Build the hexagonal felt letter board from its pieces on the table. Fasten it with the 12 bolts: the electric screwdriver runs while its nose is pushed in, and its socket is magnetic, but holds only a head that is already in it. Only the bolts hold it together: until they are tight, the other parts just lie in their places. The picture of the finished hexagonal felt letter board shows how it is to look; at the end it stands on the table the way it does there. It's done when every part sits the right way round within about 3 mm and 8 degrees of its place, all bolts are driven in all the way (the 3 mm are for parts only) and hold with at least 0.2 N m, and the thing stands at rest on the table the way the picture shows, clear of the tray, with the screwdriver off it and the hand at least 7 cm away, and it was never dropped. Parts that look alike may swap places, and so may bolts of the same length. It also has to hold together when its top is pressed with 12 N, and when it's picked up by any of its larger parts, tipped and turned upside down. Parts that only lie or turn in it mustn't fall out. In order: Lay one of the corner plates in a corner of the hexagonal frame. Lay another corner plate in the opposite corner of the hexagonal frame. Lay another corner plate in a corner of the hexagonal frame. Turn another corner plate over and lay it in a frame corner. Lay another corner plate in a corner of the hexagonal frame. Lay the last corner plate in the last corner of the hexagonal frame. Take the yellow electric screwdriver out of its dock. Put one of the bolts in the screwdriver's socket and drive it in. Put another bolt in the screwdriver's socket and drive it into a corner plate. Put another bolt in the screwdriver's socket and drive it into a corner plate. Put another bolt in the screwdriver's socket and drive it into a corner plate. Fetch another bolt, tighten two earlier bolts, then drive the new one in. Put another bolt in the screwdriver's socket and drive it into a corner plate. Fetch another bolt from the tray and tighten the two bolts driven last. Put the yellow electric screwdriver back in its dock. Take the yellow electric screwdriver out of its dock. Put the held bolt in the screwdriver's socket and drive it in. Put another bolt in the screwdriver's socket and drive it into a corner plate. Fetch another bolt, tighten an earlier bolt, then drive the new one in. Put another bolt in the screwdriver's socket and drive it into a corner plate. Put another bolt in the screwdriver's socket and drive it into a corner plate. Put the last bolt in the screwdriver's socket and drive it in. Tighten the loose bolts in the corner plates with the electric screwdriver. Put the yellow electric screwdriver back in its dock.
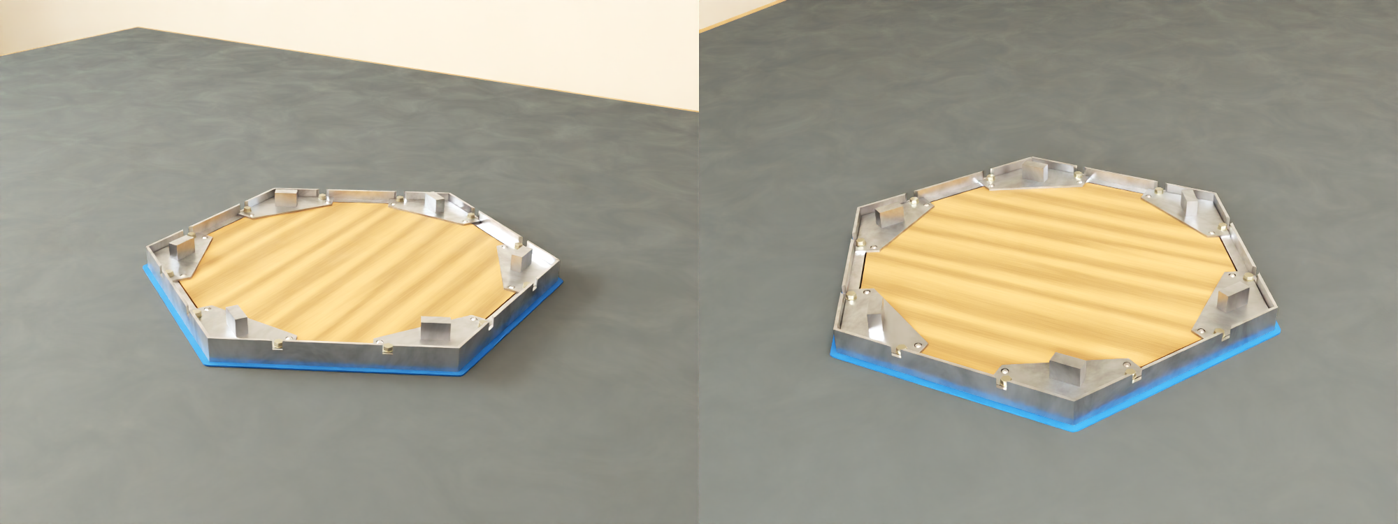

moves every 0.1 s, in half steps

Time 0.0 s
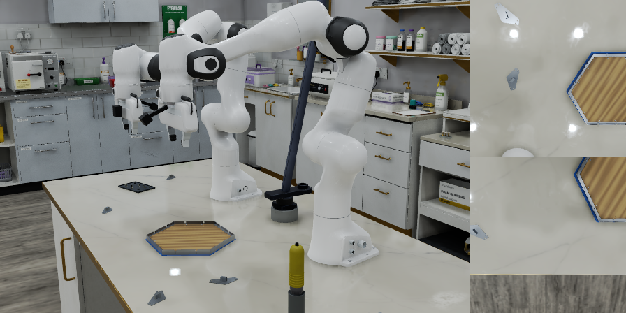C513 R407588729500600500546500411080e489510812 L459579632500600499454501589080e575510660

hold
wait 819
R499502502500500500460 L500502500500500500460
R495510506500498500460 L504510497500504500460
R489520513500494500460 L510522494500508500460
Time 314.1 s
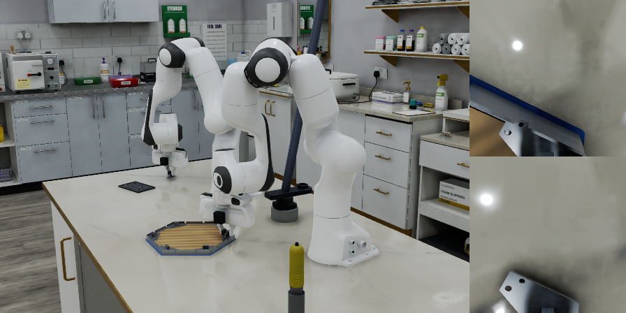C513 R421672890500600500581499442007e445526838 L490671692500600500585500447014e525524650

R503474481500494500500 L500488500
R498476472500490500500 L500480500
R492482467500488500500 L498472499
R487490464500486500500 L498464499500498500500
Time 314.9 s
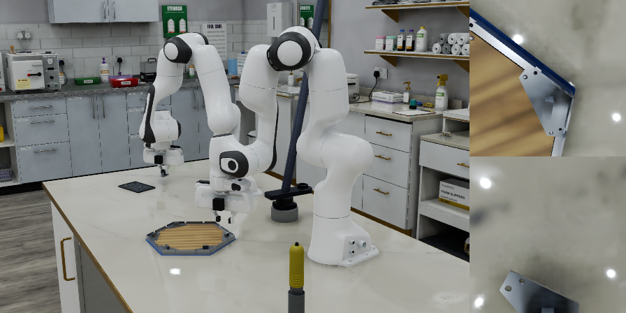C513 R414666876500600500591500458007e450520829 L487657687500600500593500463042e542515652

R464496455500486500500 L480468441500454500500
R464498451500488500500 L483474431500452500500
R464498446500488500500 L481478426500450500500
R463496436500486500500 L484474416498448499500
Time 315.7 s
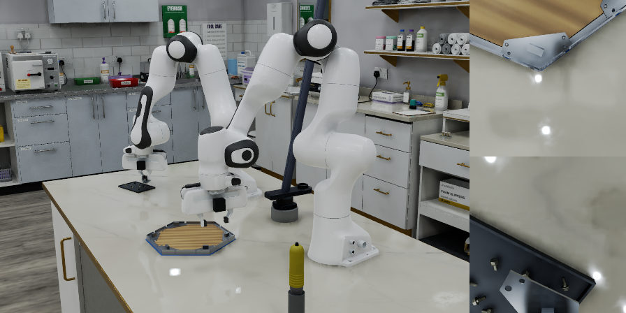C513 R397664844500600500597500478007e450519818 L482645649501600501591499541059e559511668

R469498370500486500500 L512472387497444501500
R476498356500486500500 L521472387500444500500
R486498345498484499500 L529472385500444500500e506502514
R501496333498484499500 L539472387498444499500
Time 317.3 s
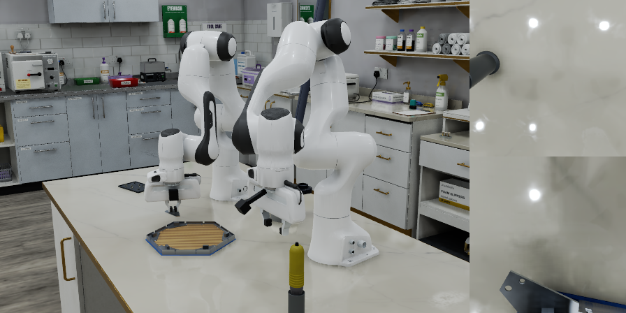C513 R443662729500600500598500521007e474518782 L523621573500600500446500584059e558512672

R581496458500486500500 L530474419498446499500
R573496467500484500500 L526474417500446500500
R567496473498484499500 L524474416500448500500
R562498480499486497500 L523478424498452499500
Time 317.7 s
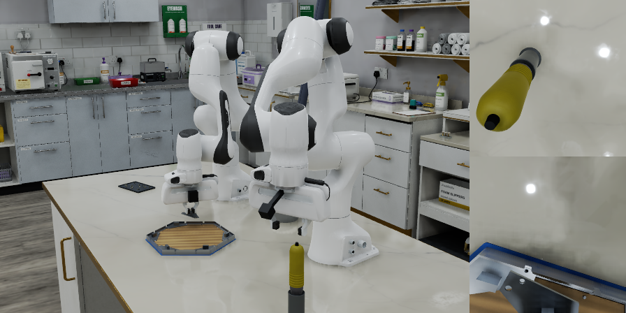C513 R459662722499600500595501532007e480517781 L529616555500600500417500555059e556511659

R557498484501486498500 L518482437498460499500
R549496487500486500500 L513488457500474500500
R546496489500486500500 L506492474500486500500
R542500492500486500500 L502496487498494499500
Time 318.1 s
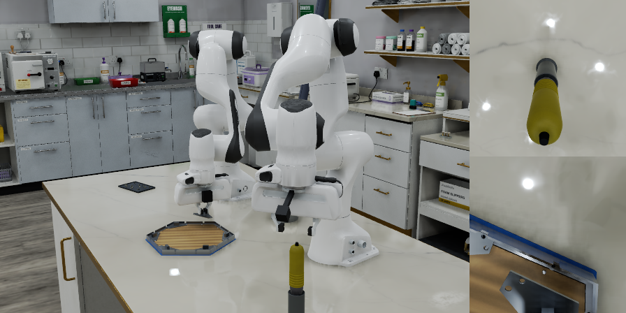C513 R470661719499600500591501542007e483517781 L532613546501600500408500539059e558511650

R535506493500488500500
R524514496500492500500
R516516499501494498500
R507514499 L500500500
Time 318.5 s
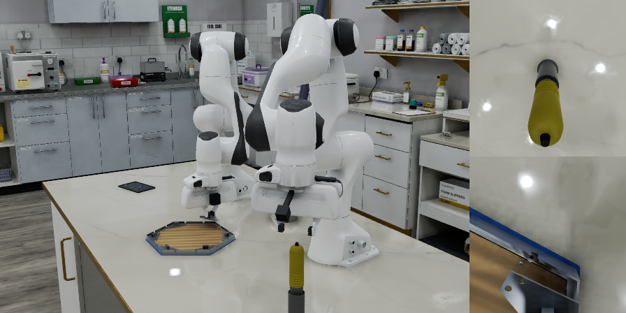C513 R475664718500600501588500547007e484518778 L532613546501600500408501539059e558511650

R503512499
hold
R500502500
hold
hold
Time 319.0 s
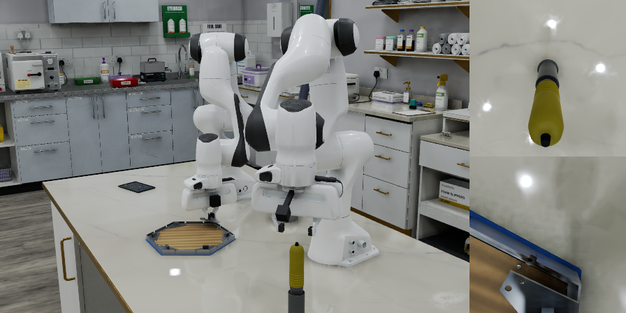C513 R475665718500600501588500547007e484519776 L532613546501600500408501539059e558511650

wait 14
R500502500
R500504500
R500506500
R500510500
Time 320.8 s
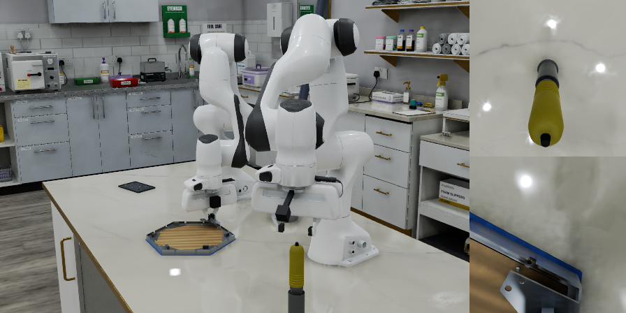C513 R475666718500600501588500547007e484520775 L532613546501600500408501539059e558511650

R502512501500502500500
R500508500
R500506500
R499506502
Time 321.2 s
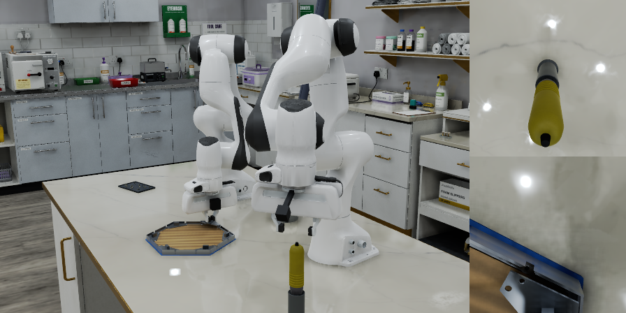C513 R475668718500600501588500547007e484521773 L532613546501600500408501539059e558511650

R499508502
R500506500
R502506501
hold
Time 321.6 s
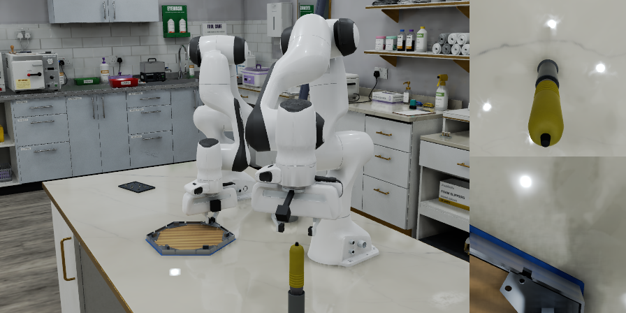C513 R475669719500600501588500547007e484522772 L532613546501600500408501539059e558511650

R501504503
R500504500
R500504500
R500504500
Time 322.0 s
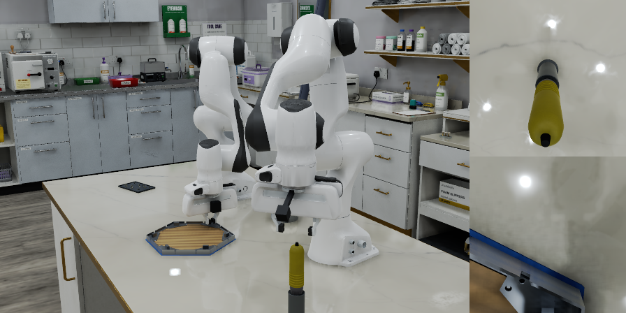C513 R475670719500600501588500547007e484522771 L532613546501600500408501539059e558511650

hold
R500504500
R500504500
hold
R500502500
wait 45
R500502500500500500514
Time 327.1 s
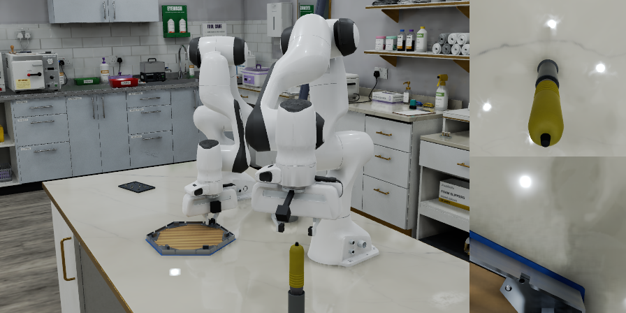C513 R475671719500600501588500547007e484522771 L532613546501600500408501539059e558511650

R500502500500500500507
hold
hold
hold
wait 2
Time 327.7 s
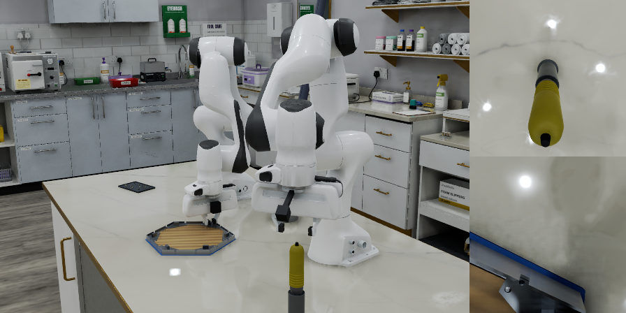C513 R475671719500600501588500547014e483523770 L532613546501600500408501539059e558511650

R500496500
R500490500
R500482500
R500476500
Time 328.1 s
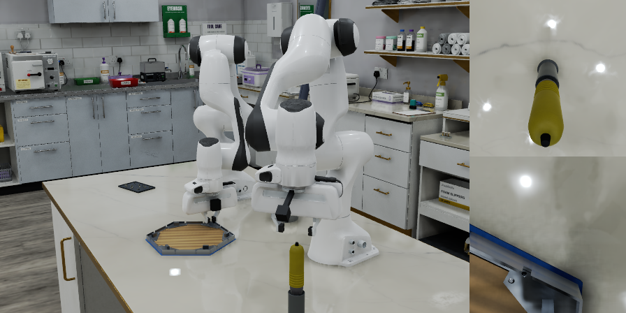C513 R475668719500600501588500547014e484521772 L532613546501600500408501539059e558511650

R499470502500502500500
R497464501500506500496
R487462503500514500500
R476464504500524500500
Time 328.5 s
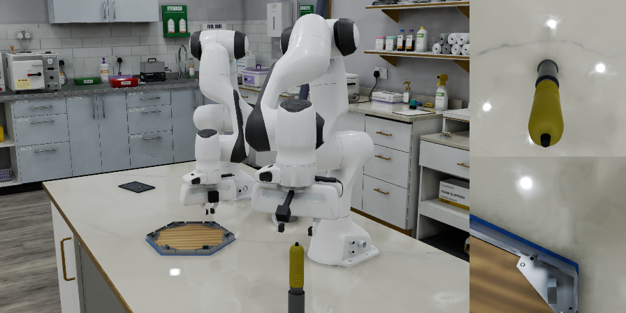C513 R473660719500600500592500539014e484517781 L532613546501600500408501539059e558511650

R459472506500536500505
R447480512502542501500
R435486519503546499500
R427488521500548500500
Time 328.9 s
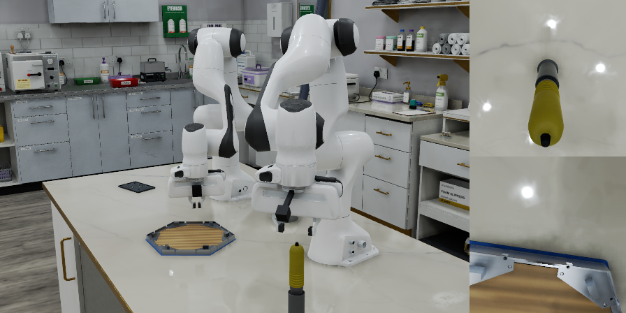C513 R461656722500600501600500507009e482515787 L532613546501600500408501539059e558511650

R419490527500548500500
R417490532500548500500
R410492540500550500500
R409492548502548501500
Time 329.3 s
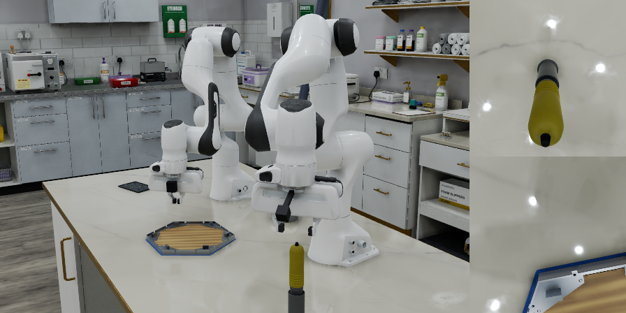C513 R442654730501600500595499470009e478514790 L532613546501600500408501539059e558511650

R406492558501548503500
R406492567499548502500
R407492579500548500500
R408492586502548501500
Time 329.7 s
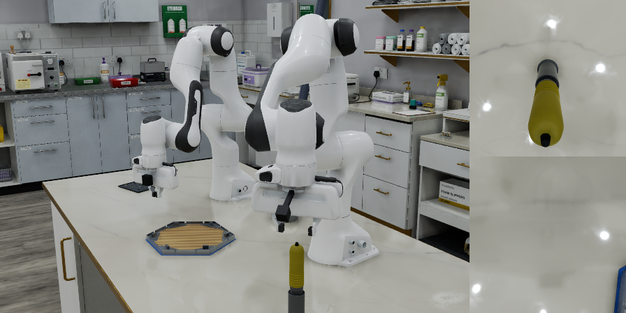C513 R424653743501600500581500441009e473513796 L532613546501600500408501539059e558511650

R410492594502550501500
R417492599500550500500
R424490607499548502500
R433490612501548503500
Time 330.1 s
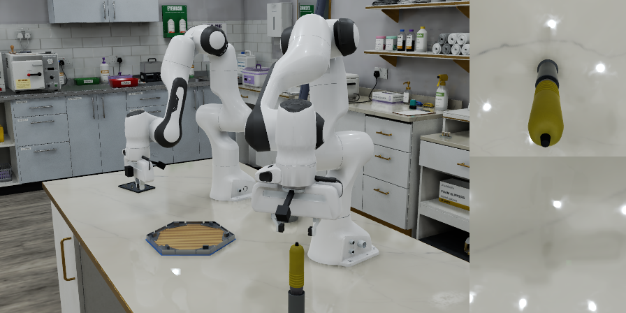C513 R404650768500600500550499413009e470512803 L532613546501600500408501539059e558511650

R442490616502548501500
R451490616502548501500
R461490617500548500500
R471492615500548500500
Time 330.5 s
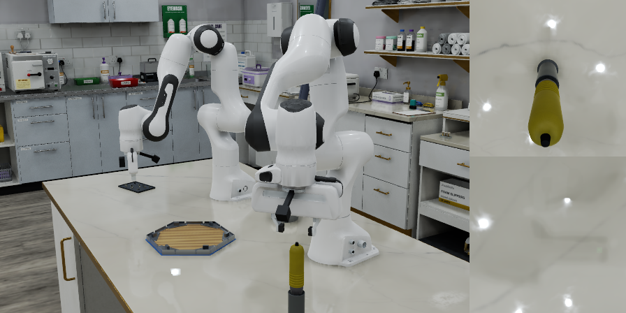C513 R395648794501600499515499401009e469512811 L532613546501600500408501539059e558511650

R480490611502550501500
R487490606502550501500
R494492597502548501500e510500538
R498494593500548500500
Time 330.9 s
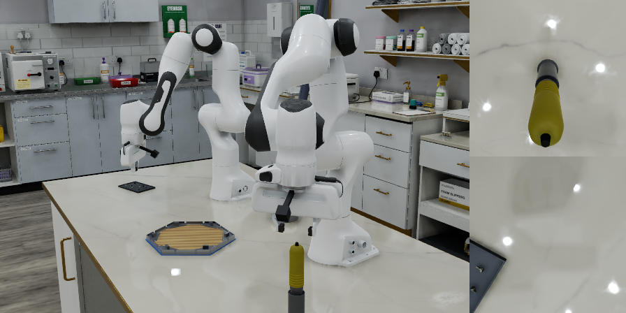C513 R392646816500600500477500403009e471511819 L532613546501600500408501539059e558511650

R503494587500548500500
R506492581503548499500
R505490574503548499500
R503490569500546500500
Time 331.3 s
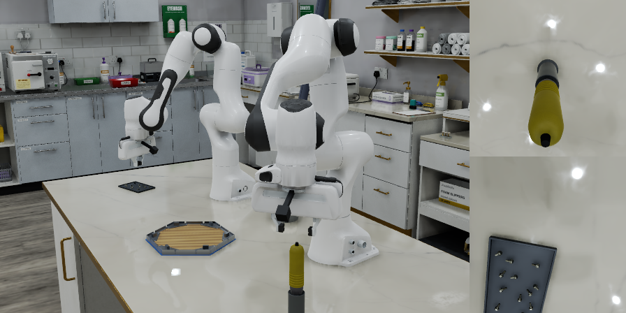C513 R393645832500600500447500415009e474511824 L532613546501600500408501539059e558511650

R499492560500542500500
R494494548500536500500
R489496535500524500500
R491496522502514501500
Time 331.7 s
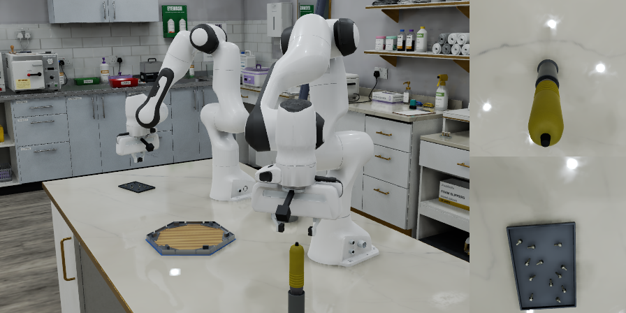C513 R392643843500600499425500433009e473512825 L532613546501600500408501539059e558511650

R496498509
hold
hold
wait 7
R499500502
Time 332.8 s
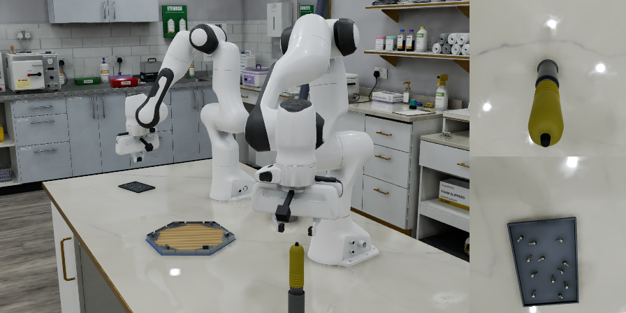C513 R392643844500600500425500434009e473512824 L532613546501600500408501539059e558511650

hold
hold
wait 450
L500502500
L500506500
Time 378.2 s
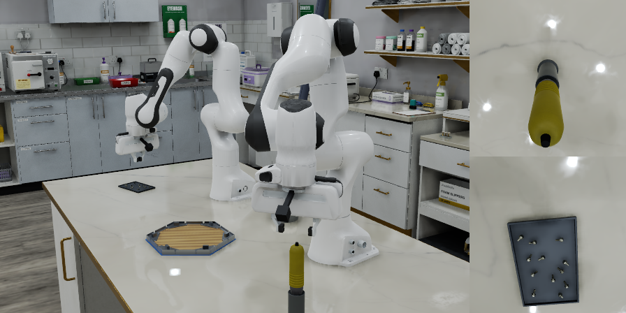C513 R392643844500600500425500434009e473512824 L532614546501600500408501539059e558511650

L500514500
L500522500
L501530498
L501538498
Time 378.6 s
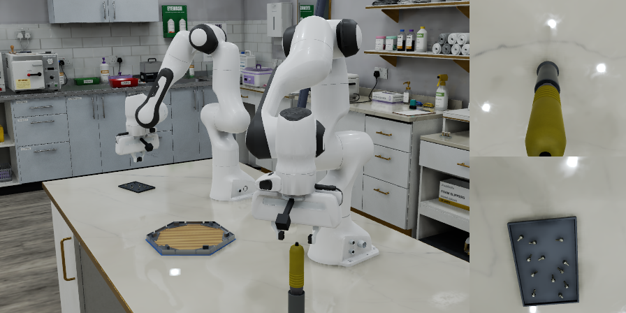C513 R392643844500600500425500434009e473512824 L532619546501600500408501539059e559511647

L501540498
L501538498
L503532499
L502526501
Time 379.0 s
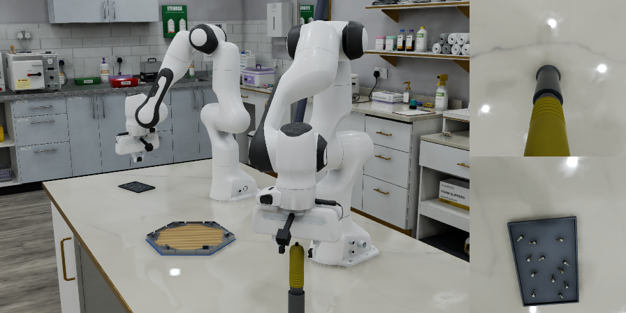C513 R392643844500600500425500434009e473512824 L532627546501600500408501539059e562511640

L500516500
L500510500
L500506500
hold
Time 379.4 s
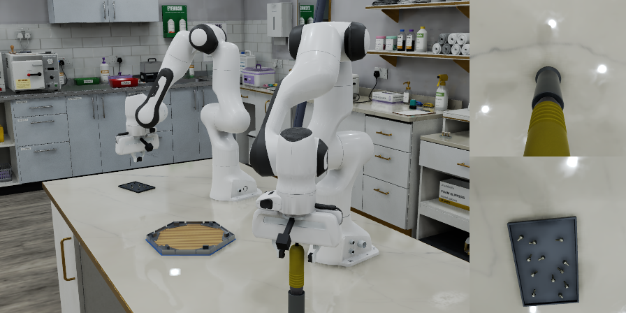C513 R392643844500600500425500434009e473512824 L532629546501600500408501539059e563512638

hold
L500500500500500500493
hold
L500500500500500500493
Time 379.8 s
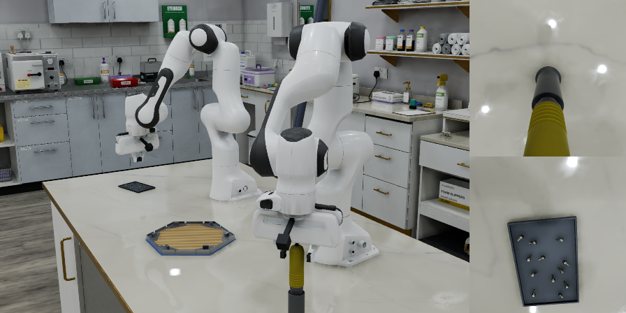C513 R392643844500600500425500434009e473512824 L532629546501600500408501539050e563512638

L500500500500500500493
L500500500500500500493
L500500500500500500493
L500500500500500500493
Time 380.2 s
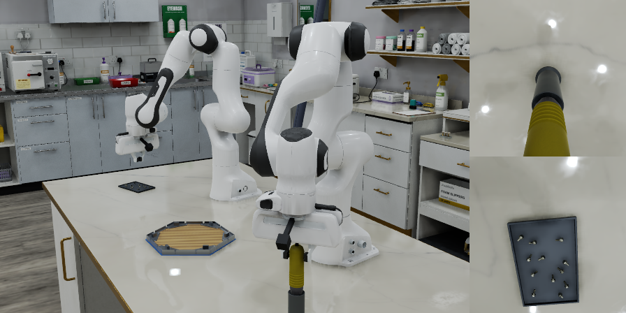C513 R392643844500600500425500434009e473512824 L532629546501600500408501539036e563512638

L500500500500500500493
L500500500500500500493
hold
hold
L500500500500500500493
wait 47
R501500494498496499500 L500496500
R502500483496488496500 L500492500
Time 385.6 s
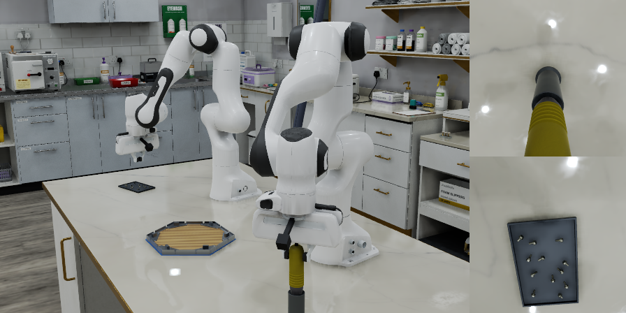C513 R392643844500600500425500433009e473512824 L532629546501600500408501539034e563512638

R502498465490476493500 L500478500
R503498445484462492500 L498460499
R506498425476446490500 L498438499e478496549
R509498411470434489500 L498420499
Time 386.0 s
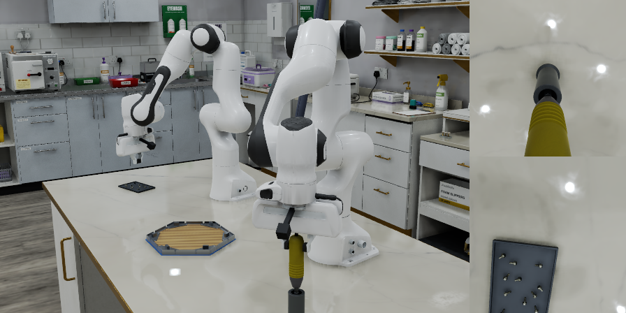C513 R393643832508599489447495415009e473512824 L532621546501600500408501539034e560511645

R509496402464430491500 L496412503500502500500
R508496399461430494500 L492412512500504500500
R509496397457430496500 L480426526500510500500
R509496397454432502500 L466448541500516500500e480508562
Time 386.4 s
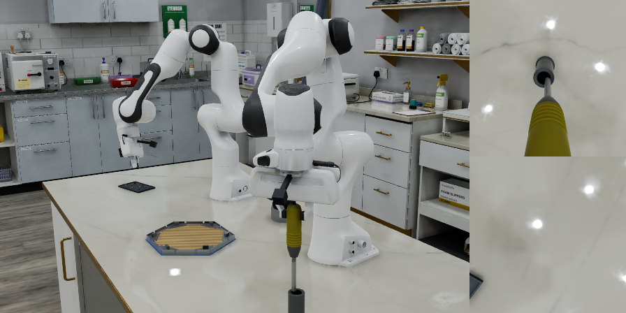C513 R395642811523592470497470405009e468512817 L530603549500600499409501542034e556511658

R509496397453436505500 L450470555501522498500
R509496397449438508500 L437484563501528498500
R508496399445440511500 L427490564502530501500
R507494401444442514500 L422492562502530501500e499508538
